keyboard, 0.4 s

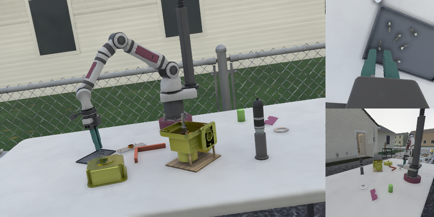R -351 469 1439, 10 99 -3, -31 0 -95, 11. Camera 1258, -3 23 97, 99 14 0

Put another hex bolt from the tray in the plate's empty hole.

> f11
